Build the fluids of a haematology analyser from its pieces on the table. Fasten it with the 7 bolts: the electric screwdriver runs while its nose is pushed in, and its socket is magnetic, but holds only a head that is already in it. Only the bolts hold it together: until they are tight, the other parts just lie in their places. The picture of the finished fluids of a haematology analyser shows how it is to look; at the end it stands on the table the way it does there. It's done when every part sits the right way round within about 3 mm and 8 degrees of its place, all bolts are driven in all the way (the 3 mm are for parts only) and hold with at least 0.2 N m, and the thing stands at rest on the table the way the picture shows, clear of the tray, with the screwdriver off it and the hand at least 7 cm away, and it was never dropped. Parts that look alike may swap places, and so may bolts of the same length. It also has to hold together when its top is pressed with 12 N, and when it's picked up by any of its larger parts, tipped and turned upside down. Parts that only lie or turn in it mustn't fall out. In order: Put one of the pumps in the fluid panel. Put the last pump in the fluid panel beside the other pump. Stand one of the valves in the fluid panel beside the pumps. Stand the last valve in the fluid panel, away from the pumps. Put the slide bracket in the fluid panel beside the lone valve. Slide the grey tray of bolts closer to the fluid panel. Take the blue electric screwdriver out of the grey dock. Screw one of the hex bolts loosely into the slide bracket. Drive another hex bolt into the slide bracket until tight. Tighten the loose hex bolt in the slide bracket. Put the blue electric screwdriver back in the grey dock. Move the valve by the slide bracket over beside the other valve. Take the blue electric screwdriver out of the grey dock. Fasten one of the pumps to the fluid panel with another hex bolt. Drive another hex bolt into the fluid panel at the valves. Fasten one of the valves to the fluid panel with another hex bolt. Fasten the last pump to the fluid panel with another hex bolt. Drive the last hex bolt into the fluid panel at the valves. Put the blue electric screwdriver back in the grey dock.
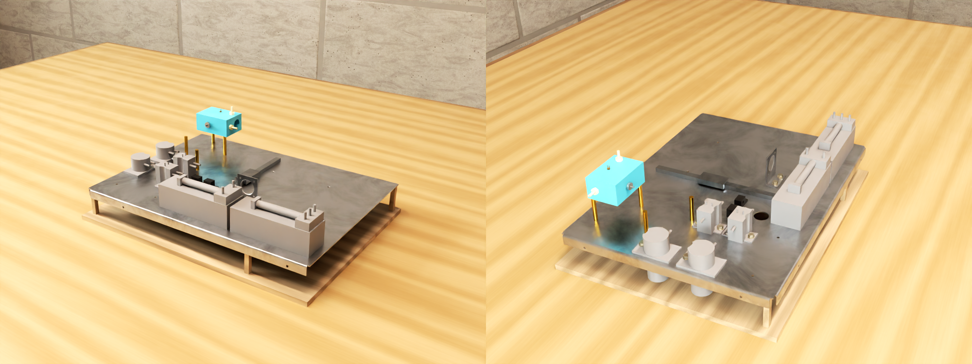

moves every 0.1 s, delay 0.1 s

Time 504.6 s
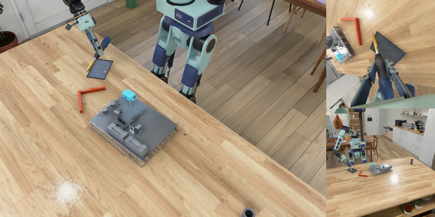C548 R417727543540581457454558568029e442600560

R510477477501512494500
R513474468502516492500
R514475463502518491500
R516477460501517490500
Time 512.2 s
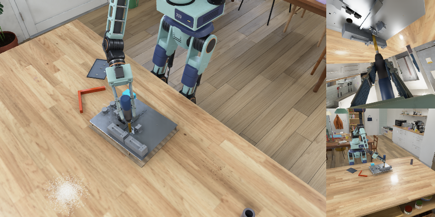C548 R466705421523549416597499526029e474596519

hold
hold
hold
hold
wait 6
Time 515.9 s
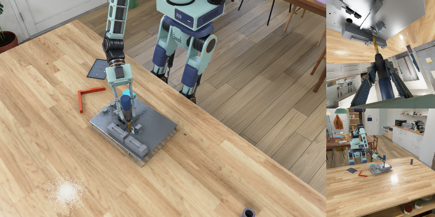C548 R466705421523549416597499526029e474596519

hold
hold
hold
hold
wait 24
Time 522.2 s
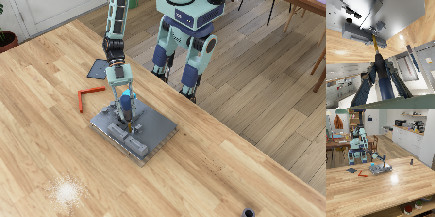C548 R466705421523549416597499526029e474596519

hold
hold
hold
hold
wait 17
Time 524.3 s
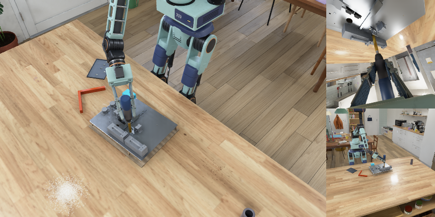C548 R466705421523549416597499526029e474596519

hold
hold
hold
hold
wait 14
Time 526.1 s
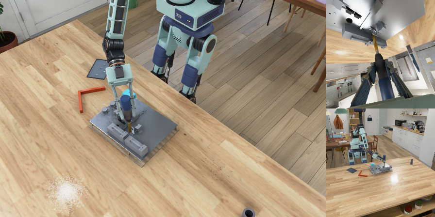C548 R466705421523549416597499526029e474596519

hold
hold
hold
hold
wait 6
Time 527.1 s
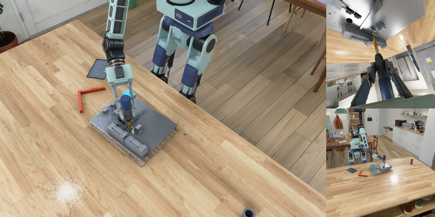C548 R466705421523549416597499526029e474596519

hold
hold
hold
hold
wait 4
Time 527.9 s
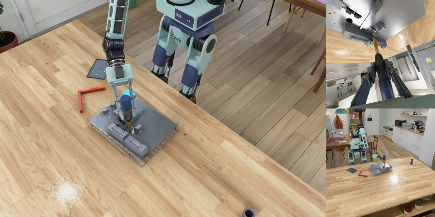C548 R466705421523549416597499526029e474596519

hold
hold
hold
hold
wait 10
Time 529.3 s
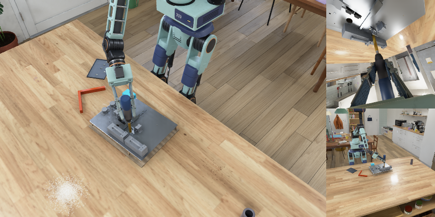C548 R466705421523549416597499526029e474596519

hold
hold
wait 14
R500500501
R501501502
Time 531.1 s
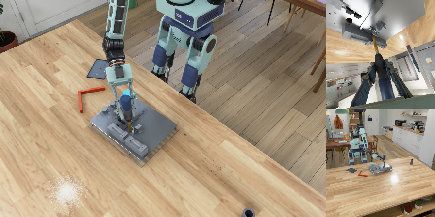C548 R466705421523549416597499526029e474596519

R501503503500501500500
R502503503
R503504503
R502504502
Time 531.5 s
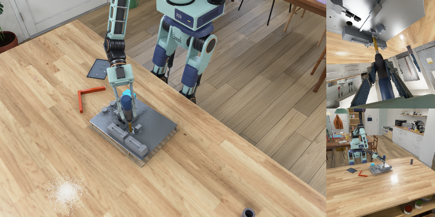C548 R467707422522549416597499525029e474596519

R501504501
R500503501
R500502501
R499501500
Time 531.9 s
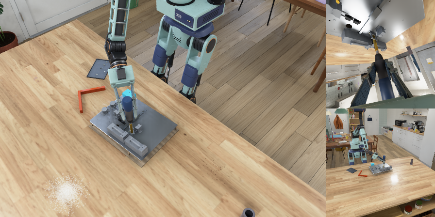C548 R467709422523549416597499525029e473598518

R499500500
hold
R500499500
hold
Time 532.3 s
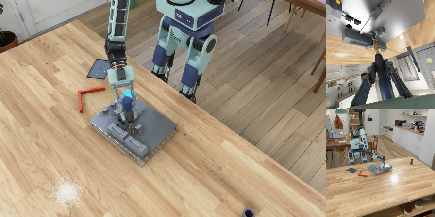C548 R467709422523549416597499525029e473598518

hold
R501499500
hold
R501499501
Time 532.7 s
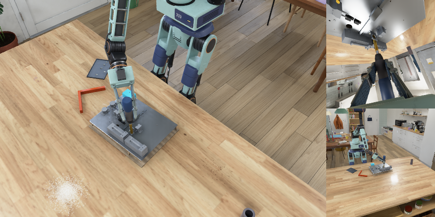C548 R467709422522549416597499525029e473598518

R500499502
R499500501
hold
hold
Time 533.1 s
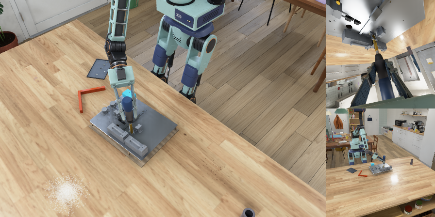C548 R467709422523549416597499525029e473598518

R500500500
R500501500
R500502500
hold
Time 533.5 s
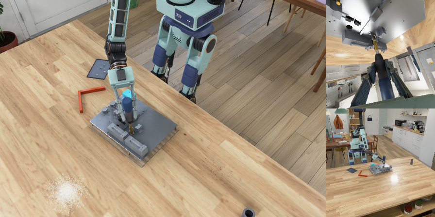C548 R467710422523549416597499525029e473599518

R500501501
hold
hold
hold
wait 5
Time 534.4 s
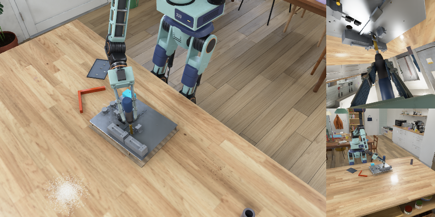C548 R467710422523548415597499525029e473599518

hold
R500499500
hold
R501499500
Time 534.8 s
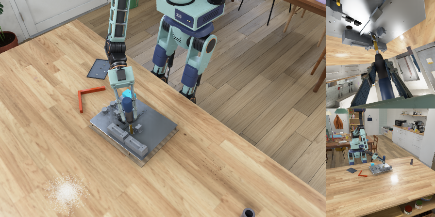C548 R467710422523549416597499525029e473599518

R501499501
hold
R500500501
hold
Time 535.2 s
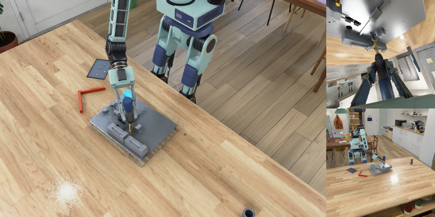C548 R467710423522548415597499525029e473599518

R500500501
R499500502
R498500502
R497500501
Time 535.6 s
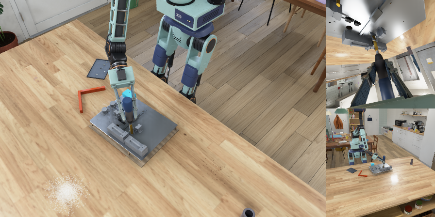C548 R467710423523548415597499525029e472599518

R498500499
R500501498
R501500497
R502500498
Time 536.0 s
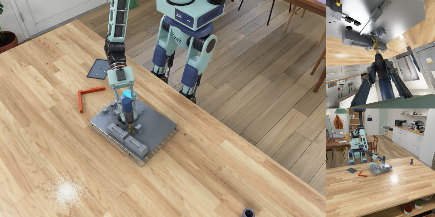C548 R467710422523549416597498525029e473599518

R502500500
R503500501
R502500502
R501500502
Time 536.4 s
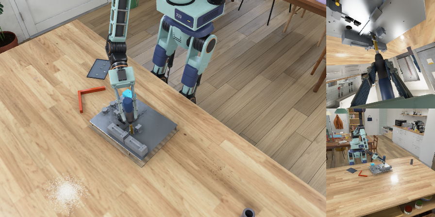C548 R468710423522549415597500525029e473598518

R500500502
R498500502
R498500501
R497500500
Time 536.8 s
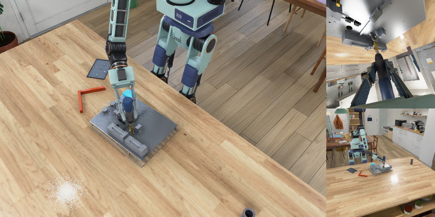C548 R467710423523548415597499525029e472599518

R498500499
R499500499
R501500500
hold
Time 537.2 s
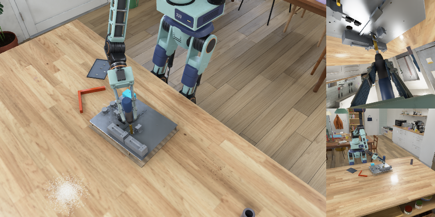C548 R467710422523548416597498525029e472599518

R501500500
hold
R501500501
hold
hold
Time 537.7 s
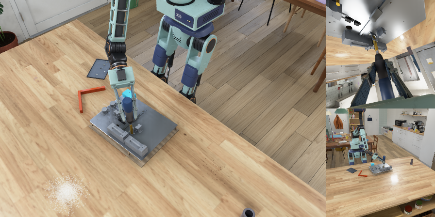C548 R467710423522548415597499525029e473599518

hold
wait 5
R500502500
R500504500
R500505500
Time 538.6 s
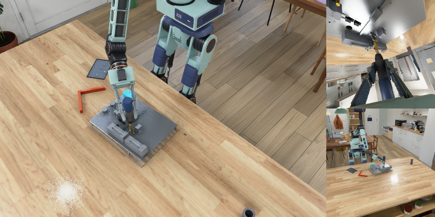C548 R467710423522548415597499525029e473599518

R500506500
hold
R500505500
hold
